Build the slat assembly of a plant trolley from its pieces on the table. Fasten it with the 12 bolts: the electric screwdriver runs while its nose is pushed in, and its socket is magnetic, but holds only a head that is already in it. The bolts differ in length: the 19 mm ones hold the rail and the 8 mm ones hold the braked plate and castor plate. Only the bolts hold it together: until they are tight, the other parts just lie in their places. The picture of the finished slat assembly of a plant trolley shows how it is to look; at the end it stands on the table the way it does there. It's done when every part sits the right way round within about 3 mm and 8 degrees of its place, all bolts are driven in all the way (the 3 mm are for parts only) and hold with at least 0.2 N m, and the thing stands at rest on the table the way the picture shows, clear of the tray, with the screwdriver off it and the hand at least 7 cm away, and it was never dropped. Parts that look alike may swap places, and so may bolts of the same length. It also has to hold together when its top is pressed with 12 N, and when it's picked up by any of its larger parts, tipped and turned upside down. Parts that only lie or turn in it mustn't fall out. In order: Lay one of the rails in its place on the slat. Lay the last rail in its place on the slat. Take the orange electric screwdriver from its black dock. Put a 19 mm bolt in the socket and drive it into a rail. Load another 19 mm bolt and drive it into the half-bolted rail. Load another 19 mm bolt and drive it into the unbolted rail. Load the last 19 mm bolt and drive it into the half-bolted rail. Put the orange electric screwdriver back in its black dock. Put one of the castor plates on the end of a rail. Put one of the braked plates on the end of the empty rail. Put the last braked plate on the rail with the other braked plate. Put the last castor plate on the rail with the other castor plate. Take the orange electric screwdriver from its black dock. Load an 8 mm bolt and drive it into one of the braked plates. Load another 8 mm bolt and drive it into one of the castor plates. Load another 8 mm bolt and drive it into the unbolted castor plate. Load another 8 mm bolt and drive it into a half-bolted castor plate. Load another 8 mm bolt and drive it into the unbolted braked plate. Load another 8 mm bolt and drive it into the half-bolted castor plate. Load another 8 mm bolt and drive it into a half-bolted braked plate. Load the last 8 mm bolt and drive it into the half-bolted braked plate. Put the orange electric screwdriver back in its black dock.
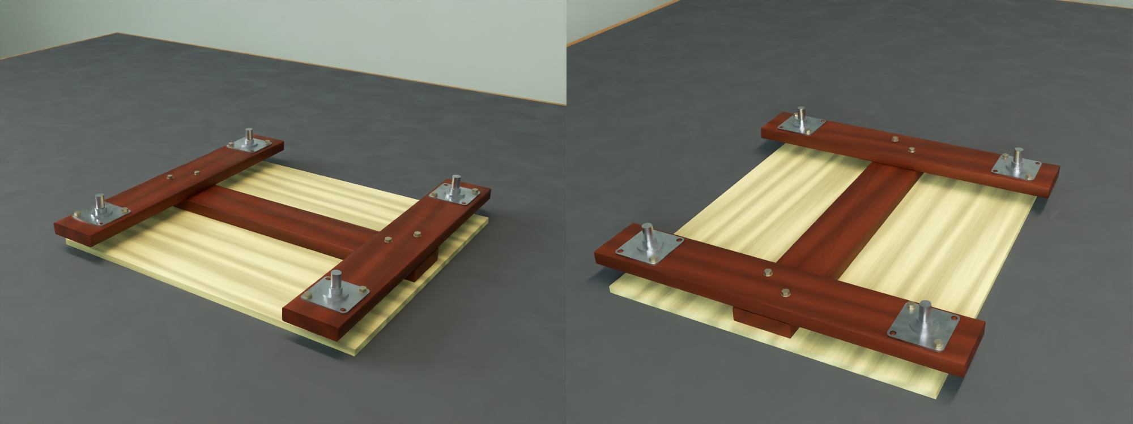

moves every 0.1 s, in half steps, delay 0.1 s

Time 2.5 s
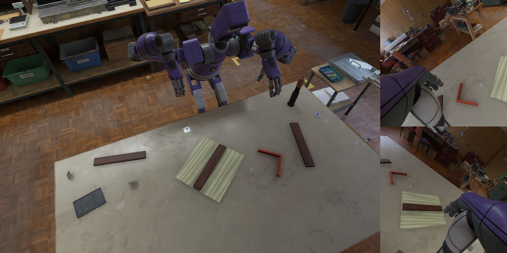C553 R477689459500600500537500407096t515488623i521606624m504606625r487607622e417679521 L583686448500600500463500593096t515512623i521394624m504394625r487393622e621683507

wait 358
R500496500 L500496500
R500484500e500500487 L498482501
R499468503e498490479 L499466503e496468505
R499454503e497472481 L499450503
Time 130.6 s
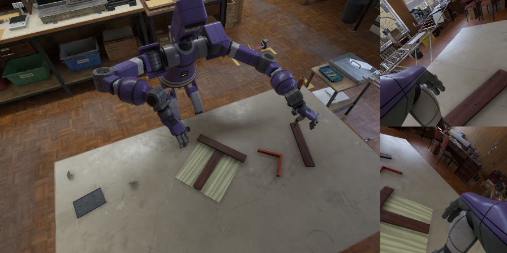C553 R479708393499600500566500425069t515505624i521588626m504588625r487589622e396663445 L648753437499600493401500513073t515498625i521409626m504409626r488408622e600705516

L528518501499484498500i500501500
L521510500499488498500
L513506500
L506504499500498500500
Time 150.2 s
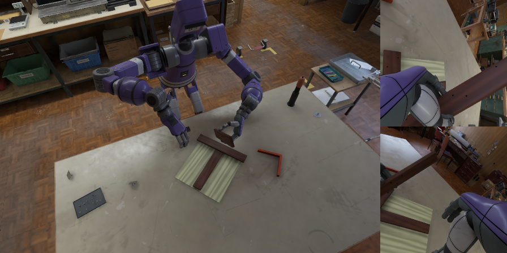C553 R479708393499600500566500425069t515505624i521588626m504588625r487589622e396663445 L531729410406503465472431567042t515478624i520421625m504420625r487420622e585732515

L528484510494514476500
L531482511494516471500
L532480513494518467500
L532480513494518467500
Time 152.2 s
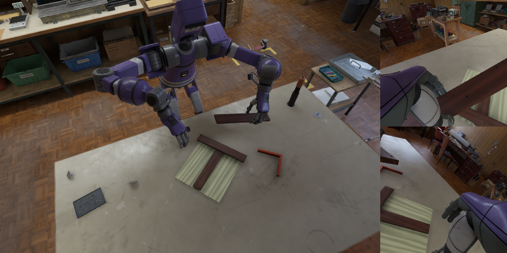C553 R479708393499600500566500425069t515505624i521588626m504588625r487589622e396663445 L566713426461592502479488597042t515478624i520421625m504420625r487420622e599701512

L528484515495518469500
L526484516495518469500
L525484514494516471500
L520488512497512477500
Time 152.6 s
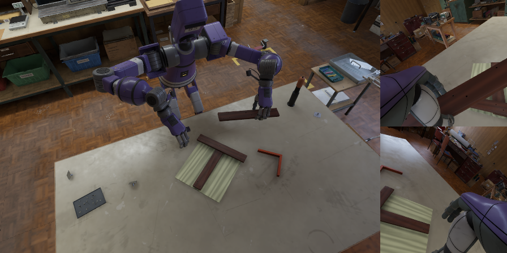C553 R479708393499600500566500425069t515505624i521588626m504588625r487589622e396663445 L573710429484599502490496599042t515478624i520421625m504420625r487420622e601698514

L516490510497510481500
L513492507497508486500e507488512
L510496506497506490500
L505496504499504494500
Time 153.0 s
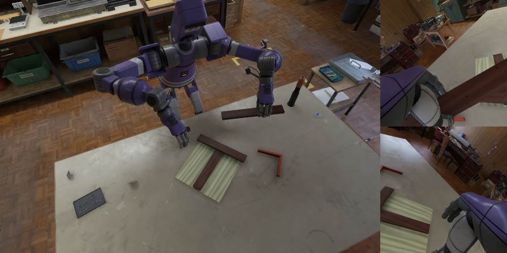C553 R479708393499600500566501425069t515505624i521588626m504588625r487589622e396663445 L577708431498600500496500600042t515478624i520421625m504420625r487420622e602695516

hold
L500498500
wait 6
B501499499
Lr501504499 B501496497
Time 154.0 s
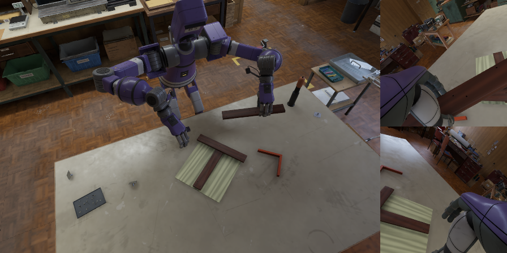C553 R479708393499600500566500425069t515505624i521588626m504588625r487589622e396663445 L577708431500600500497500600042t515478624i520421625m504420625r487420622e602694516

B502493494
B503490492
B504488490
Lr500503500 B505486488
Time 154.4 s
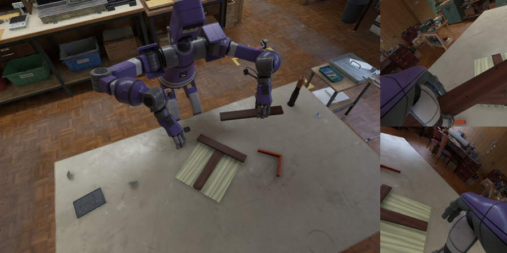C553 R475708391499600500565500424069t515505624i521588626m504588625r487589622e392663444 L573707428499600500499500600042t515478624i521421625m504420625r488420622e600695513

B506483486
B506481484
B507478481
B508476479
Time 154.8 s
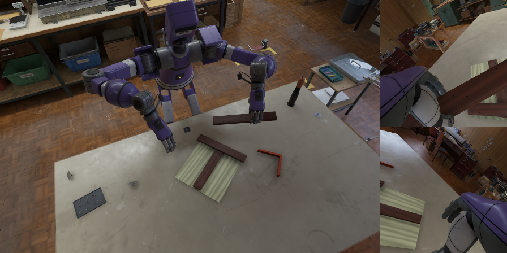C553 R463708386499600500562500422069t515505624i521588626m504588625r487589622e383663443 L563708419499600500503500600042t515478624i521421625m504420625r488420622e593694503

B509473478
L499500498 B509472477
B510470475
B510468473
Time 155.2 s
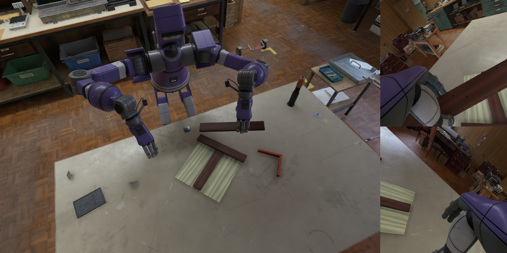C553 R444708380499600500557500418069t515505624i521588626m504588625r487589622e367663442 L546708406499600500510500600042t515478624i521421625m504420625r488420622e581694488

B510466472
B511465470
B512464469
B512463469
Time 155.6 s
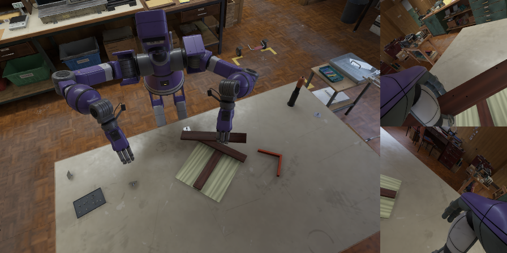C553 R418708374499600500550500413069t515505624i521588626m504588625r487589622e348663442 L522708392499600500518500598042t515478624i521421625m504420625r488420622e564695470

B512461468
B512460467
B513459466
B513459466
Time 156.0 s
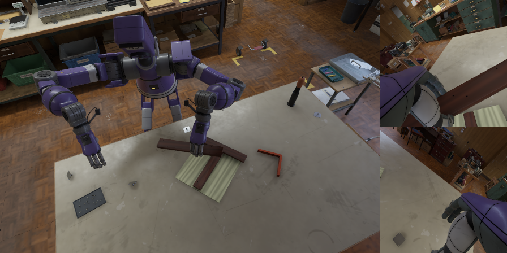C553 R393708370499600500543500409069t515505624i521588626m504588625r487589622e325663444 L498708379499600500526500597042t515478624i521421625m504420625r488420622e544695452

Lt502472491 B513459466
B512459465
B513459465
B513459465
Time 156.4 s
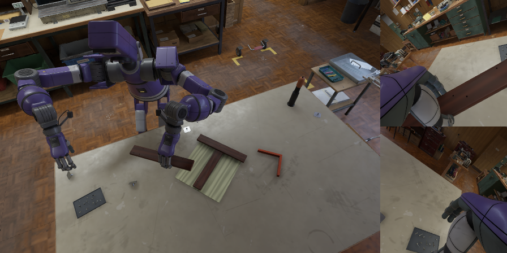C553 R358708369500600500532500405069t515505624i521588626m504588625r487589622e302663449 L463708365499600500537500593042t515478624i521421625m504420625r488420622e520695434

B513459466
B512459466
B512461467
B512461467
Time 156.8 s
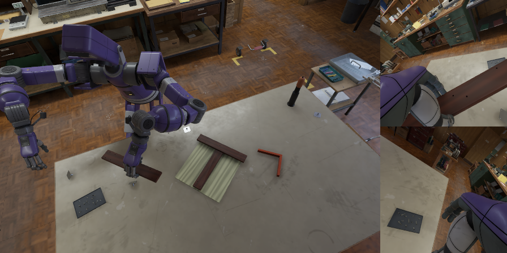C553 R326708370500600500522500402069t515505624i521588626m504588625r487589622e279663456 L431708357500600500546500589042t515478624i521421625m504420625r488420622e494695419

B512462468
B512463470
B511466471
B510467472
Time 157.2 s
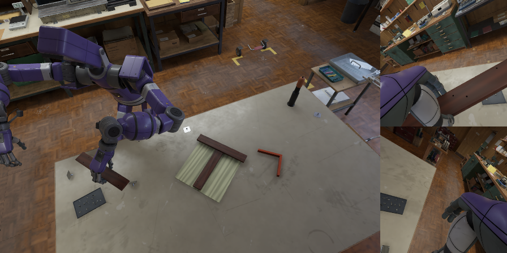C553 R297708375500600500513500401069t515505624i521588626m504588625r487589622e258663465 L400708351500600500554500584042t515478624i521421625m504420625r488420622e469695408

B510469473
B510470475
B509472477
B508474479
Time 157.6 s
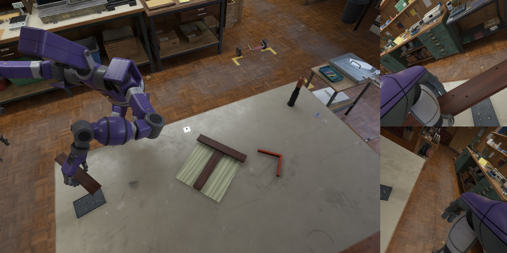C553 R276708381500600500505500400069t515505624i521588626m504588625r487589622e242663474 L377707350500600500560500580042t515478624i521421625m504420625r488420622e447694400

B508477481
B507479482
B506481484
B505484486
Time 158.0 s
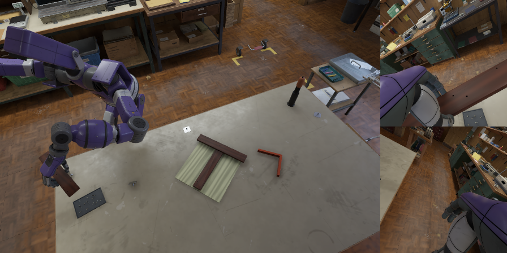C553 R256708387500600500499500400069t515505624i521588626m504588625r487589622e230663481 L354708349500600500566500576042t515478624i521421625m504420625r488420622e430694395

B505486488
B504489491
B503492493
B502494495
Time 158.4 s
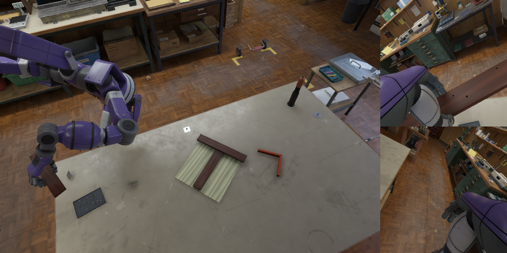C553 R245708391500600500495500400069t515505624i521588626m504588625r487589622e223663486 L342708350500600500568500573042t515478624i521421625m504420625r488420622e420695393

hold
hold
hold
hold
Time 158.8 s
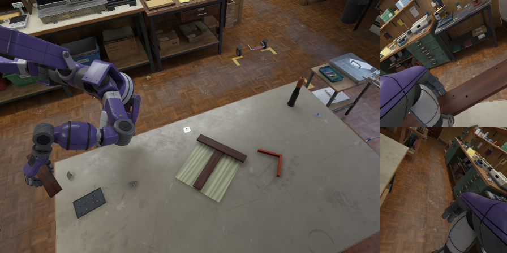C553 R243708392500600500494500400069t515505624i521588626m504588625r487589622e221663487 L339708350500600500569500572042t515478624i521421625m504420625r488420622e417695392

hold
Lt503472491
hold
hold
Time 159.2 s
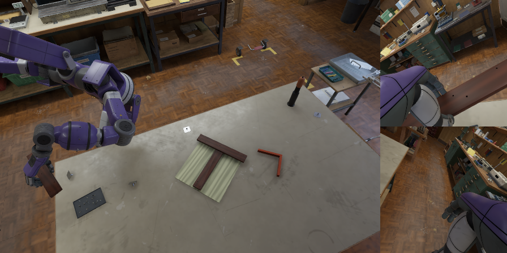C553 R243708392500600501494500400069t515505624i521588626m504588625r487589622e221663487 L339708350500600500569500572042t515478624i521421625m504420625r488420622e418695392

Lt502472491
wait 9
L510500502500498500500
L522502504500494500500t501472491
L543504509500486500500
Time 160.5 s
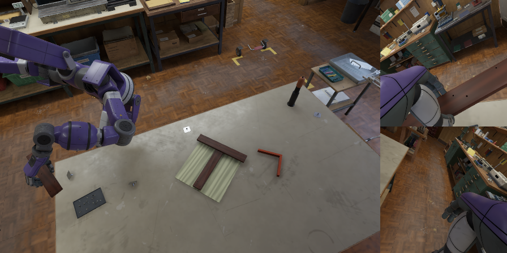C553 R243708392500600501494500400069t515505624i521588626m504588625r487589622e221663487 L340708350500600500569500573042t516478624i521421625m504421625r488420622e418695393

L563506512500480500500
L587508515500474500500
L599510516500470500500
L604514518502468499500
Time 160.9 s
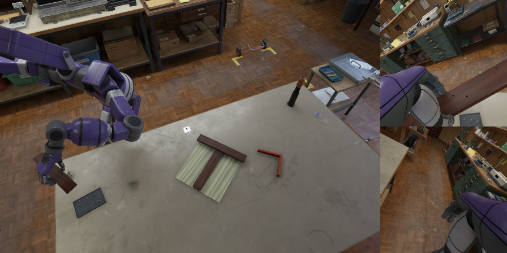C553 R243708392500600500494500400069t515505624i521588626m504588625r487589622e221663487 L350709352500600500560500580042t515478624i521421625m504421625r488420622e429694399

L605516519502468499500
L607514518500466500500
L610512519500466500500
L611510518502466499500
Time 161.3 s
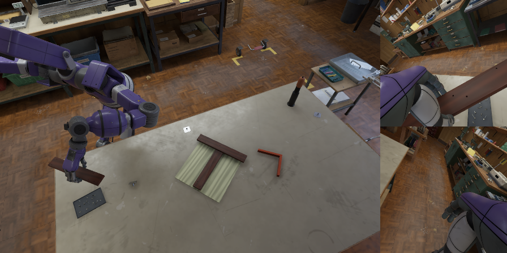C553 R243708392500600500494500400069t515505624i521588626m504588625r487589622e221663487 L373712355500600500539500592042t515478624i521421625m504421625r488420622e446689416

L610510519502466499500
L608510520500466500500e534446595
L610508521500466500500
L610508521500468500500
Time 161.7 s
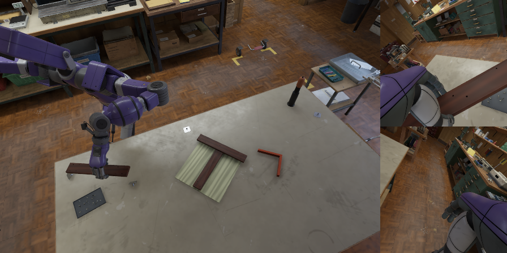C553 R243708392500600501494500400069t515505624i521588626m504588625r487589622e221664487 L400715360500600500511500599042t515478624i521422625m504421625r488420622e457676436

L611510518500466500500
L611514518502466499500e507472569
L614514519502466499500
L614512519500466500500
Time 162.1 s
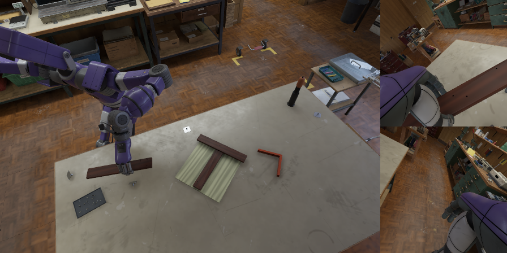C553 R243708392500600500494500400069t515505624i521588626m504588625r487589622e221664487 L423717364499600500487500599042t515478624i521422625m504421625r488420622e459668453

L609512517499466498500t502472491
L607510518499466498500
L608512520500464500500e499496528
L600514518500462500500m500506499
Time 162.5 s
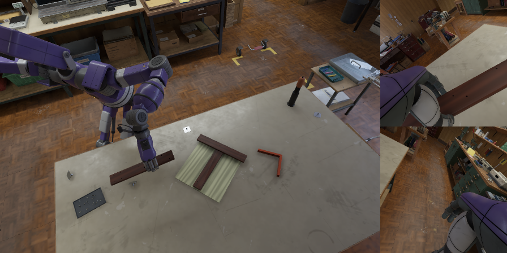C553 R243708392500600501494500400069t515505624i521588626m504588625r487589622e221664487 L447720368500600500462500593042t515478624i521422625m504421625r488420622e459664463

L589514514499462498500
L582514514499460498500
L575514515499460498500
L566516513499460498500
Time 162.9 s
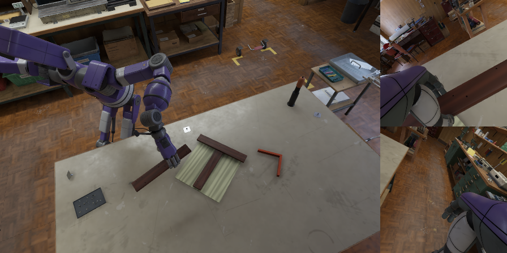C553 R243708392500600501494500400069t515505624i521588626m504588625r487589622e221663487 L467723371499600499438500578042t515478624i521422625m504421625r488420622e459663466

L557516510499462498500
L550516510500460500500
L546514510500460500500
L540514508499462498500e503512480
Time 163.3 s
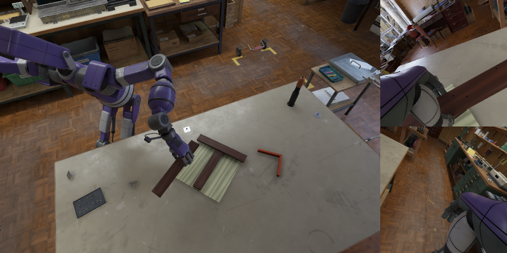C553 R243708392500600500494500400069t515505624i521588626m504588625r487589622e221663487 L479726374500600499420501560042t515478624i521422625m504421625r488420622e459663463

L537516505499462498500
L529516503497462499500
L525516505497462499500
L522516504499460498500
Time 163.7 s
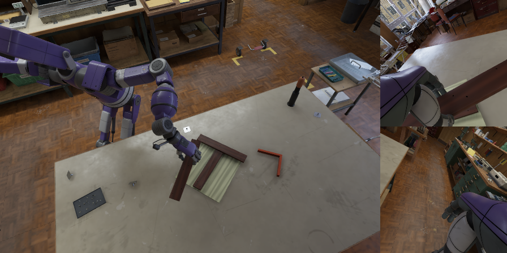C553 R243708392500600500494500400069t515505624i521588626m504588625r487589622e221663487 L488730375500600498405501531042t515478624i521422625m504421625r488420622e459666458

L520516503499460498500
L517516502497462499500
L517516502498462501500
L513516502500460500500
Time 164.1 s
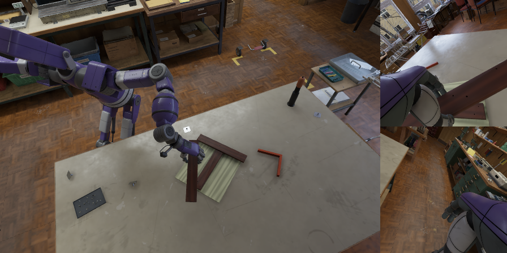C553 R243708392500600500494500400069t515505624i521588626m504588625r487589622e221663487 L493734376502600497400502502042t515478624i521422625m504421625r488420622e459668452

L510516502499460498500r499503500
L507518501499462498500
L504516500497462499500
L502516499497462499500
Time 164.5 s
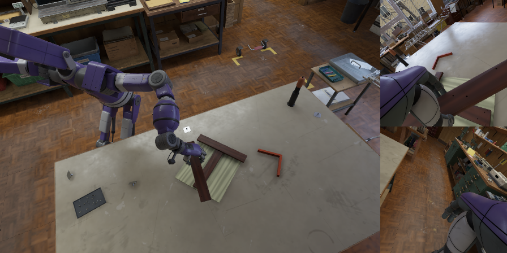C553 R243708392500600500494500400069t515505624i521588626m504588625r487589622e221663487 L495737376502600497403502476042t515478624i521422625m504421625r487420622e459672444

L503518501497460499500
L501520502500460500500
L500518500500462500500
L499518498497462499500
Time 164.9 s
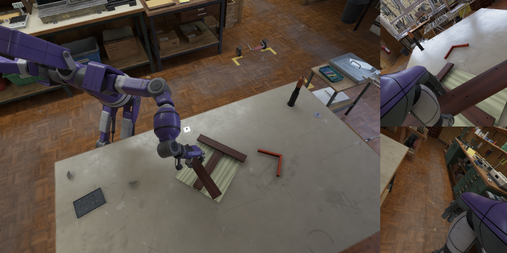C553 R243708392500600500494500400069t515505624i521588626m504588625r487589622e221663487 L496741376504600496416501446042t515478624i521422625m504421625r487420622e457677437

L500518500497462499500r501504500
L501514502499468498500
L500512500499472498500
L498508501499478498500
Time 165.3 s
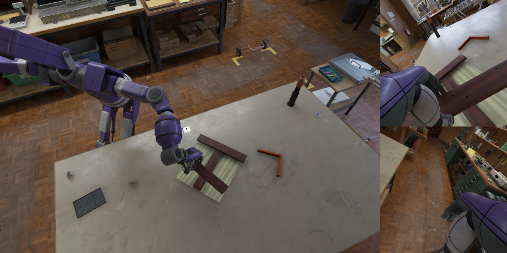C553 R243708392500600500494500400069t515505624i521588626m504588625r487589622e221663487 L496745376505600496434500425042t515478624i521422625m504421625r487420622e455682430

L498506501500482500500
L500504500500488500500
L501504497499492498500
L499502498499494498500
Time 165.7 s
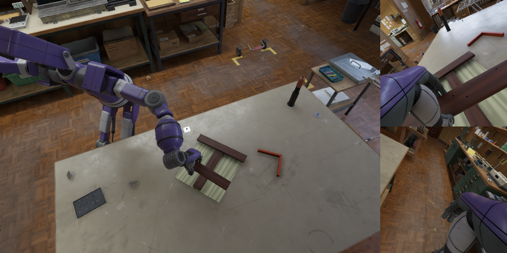C553 R243708392500600500494500400069t515505624i521588626m504588625r487589622e221663487 L496747377506600497445500417042t515478624i521422625m504421625r487420622e453685426

L500500500
hold
hold
hold
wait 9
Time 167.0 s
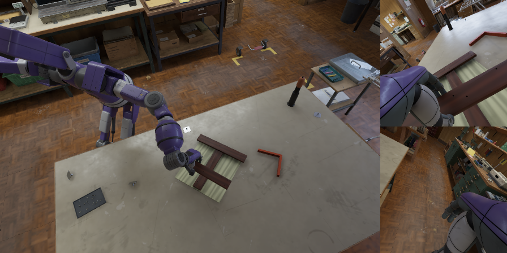C553 R243708392500600501494500400069t515505624i521588626m504588625r487589622e221663487 L496747376506600496447500415042t515478624i521422625m504421625r487420622e453686426

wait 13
Lt501472491
hold
hold
hold
Lt502472491
hold
hold
hold
hold
hold
hold
hold
hold
hold
L499502498
L498508496
L495520491499500498500
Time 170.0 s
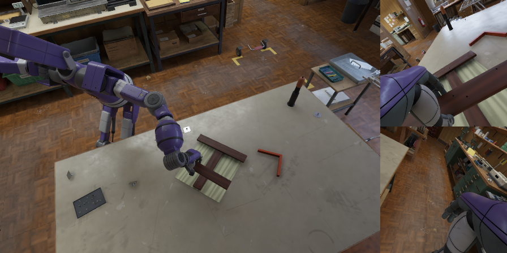C553 R243708392500600500494500400069t515505624i521588626m504588625r487589622e221663487 L496747376506600496447500415042t515478624i521422625m504421625r487420622e453686426

L490538485496500497500
L485550481495500496500
L484558479496500493500
L486558478497500495500
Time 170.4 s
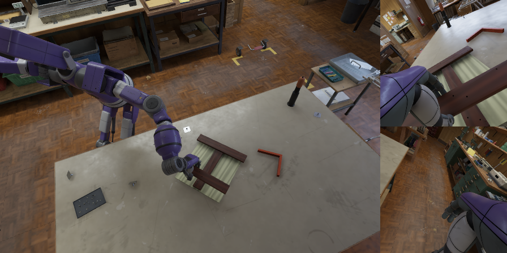C553 R243708392500600500494500400069t515505624i521588626m504588625r487589622e221663487 L493756373509599494447500415042t515478624i521422625m504421625r487420622e451689423

L489550483498500496500
L491540491498500496500
L494534497
L496530497
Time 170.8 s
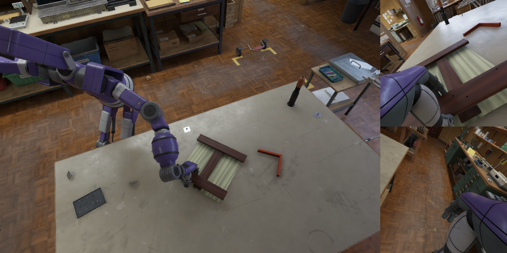C553 R243708392500600501494500400069t515505624i521588626m504588625r487589622e221663487 L491766370512599493447500415042t515478624i521422625m504421625r487420622e448695419

L499522498
L499514498
L500508500
L498506501
